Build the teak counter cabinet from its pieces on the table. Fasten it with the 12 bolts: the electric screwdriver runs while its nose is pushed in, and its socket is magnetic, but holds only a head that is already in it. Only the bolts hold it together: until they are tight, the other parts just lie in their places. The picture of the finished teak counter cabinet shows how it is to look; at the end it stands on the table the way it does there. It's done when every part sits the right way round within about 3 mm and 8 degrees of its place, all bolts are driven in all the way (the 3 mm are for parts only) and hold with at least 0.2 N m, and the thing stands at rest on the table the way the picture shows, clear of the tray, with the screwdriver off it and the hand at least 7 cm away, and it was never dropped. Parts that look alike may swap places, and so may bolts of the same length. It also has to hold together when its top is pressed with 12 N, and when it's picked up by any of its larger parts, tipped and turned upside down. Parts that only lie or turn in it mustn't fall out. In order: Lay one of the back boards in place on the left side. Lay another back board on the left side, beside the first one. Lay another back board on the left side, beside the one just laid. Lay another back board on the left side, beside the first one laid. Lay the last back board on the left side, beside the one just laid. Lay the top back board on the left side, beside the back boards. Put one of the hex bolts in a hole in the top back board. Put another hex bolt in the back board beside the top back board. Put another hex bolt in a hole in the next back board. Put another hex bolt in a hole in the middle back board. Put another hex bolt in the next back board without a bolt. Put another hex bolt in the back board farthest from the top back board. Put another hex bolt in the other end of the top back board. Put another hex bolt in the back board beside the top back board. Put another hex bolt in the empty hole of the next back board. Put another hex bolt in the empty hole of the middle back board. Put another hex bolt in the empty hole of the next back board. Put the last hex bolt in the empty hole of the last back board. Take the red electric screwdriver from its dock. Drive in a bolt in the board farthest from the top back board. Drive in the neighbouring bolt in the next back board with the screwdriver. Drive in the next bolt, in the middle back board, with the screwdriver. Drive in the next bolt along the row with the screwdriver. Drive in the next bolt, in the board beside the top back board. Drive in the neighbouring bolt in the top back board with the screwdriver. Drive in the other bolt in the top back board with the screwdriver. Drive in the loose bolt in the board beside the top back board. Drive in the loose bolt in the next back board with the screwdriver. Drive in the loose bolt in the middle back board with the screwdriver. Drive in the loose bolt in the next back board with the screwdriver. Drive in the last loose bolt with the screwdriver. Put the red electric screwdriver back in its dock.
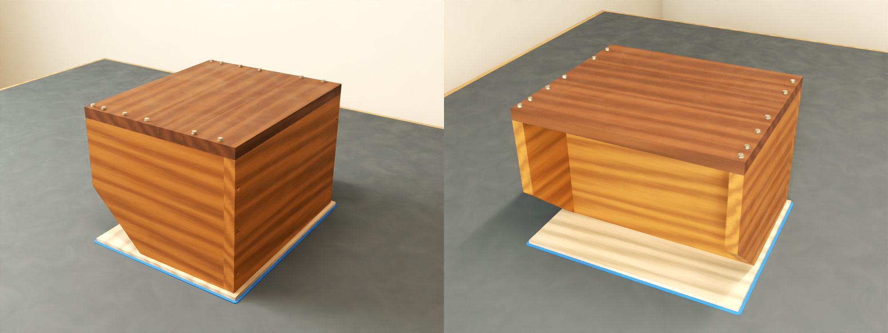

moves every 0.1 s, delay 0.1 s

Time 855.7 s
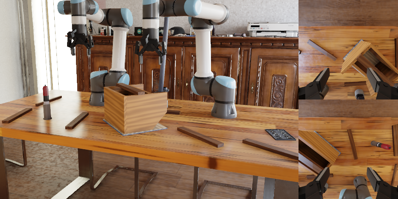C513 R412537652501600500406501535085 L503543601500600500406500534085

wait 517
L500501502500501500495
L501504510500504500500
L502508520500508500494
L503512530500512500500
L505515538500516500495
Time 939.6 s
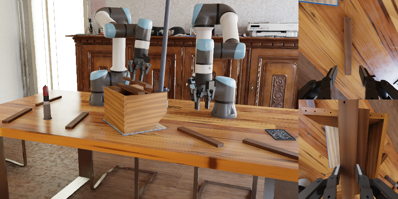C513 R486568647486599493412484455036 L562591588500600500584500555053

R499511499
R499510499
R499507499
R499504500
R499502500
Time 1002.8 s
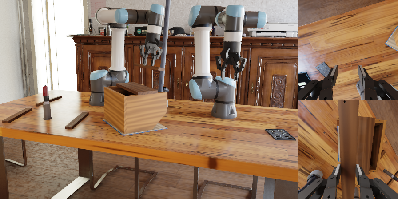C513 R501548659484598491413482454036 L591556585499600502418498558049

hold
hold
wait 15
R500504499
R501511498
R502521496
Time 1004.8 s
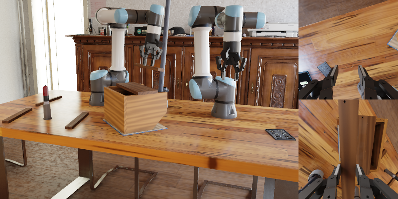C513 R501549659485599492413483454036 L591556585500600500418500557049

R502529494
R502533494
R502532494
R501527495
R500521497
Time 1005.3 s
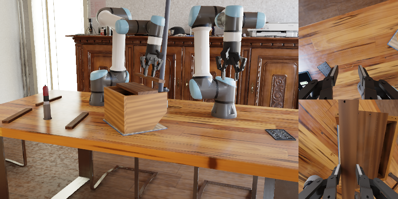C513 R502564656485599492413483454036 L591556585500600500418500557049

R500515499
R500511500
R499508500
R498506500
R499504500
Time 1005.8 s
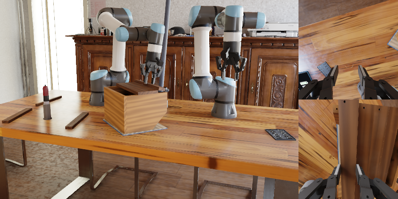C513 R502573655485599492413483454036 L591556585500600500418500557049

R500503500
R500503500
hold
R500501500
R500502500
hold
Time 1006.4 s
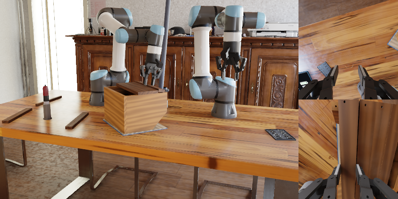C513 R501574655485599492413483454036 L591556585500600500418500557049

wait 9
R500502500500501500515
R500502500500501500508
hold
hold
hold
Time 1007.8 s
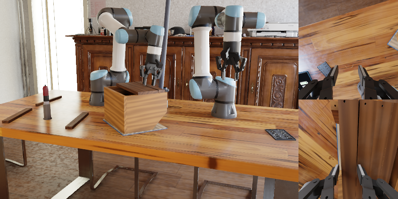C513 R501575655485599492412483455044 L591556585500600500418500557049

R499499499
R497500498
R496500498
R497500498
hold
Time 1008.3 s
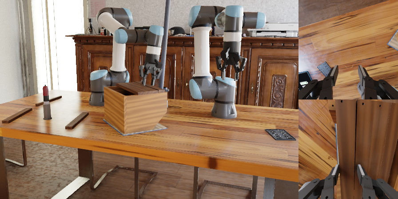C513 R500575655485599492412483455044 L591556585500600500418500557049

R499500499
hold
hold
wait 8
R502494501
R506487503500500500504
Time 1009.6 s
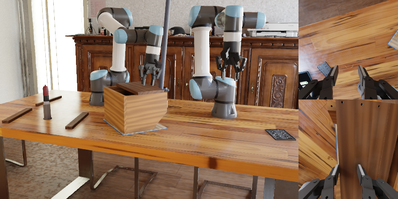C513 R500575654485599492412483455044 L591556585500600500418500557049

R507478506
R506470508500500500506
R504463509
R502459508
R500460507
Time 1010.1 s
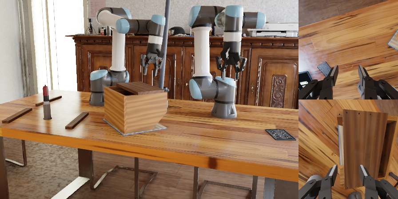C513 R503559658485599492412483455053 L591556585500600500418500557049

R499465506
R498474505
R499483504
R500491502
hold
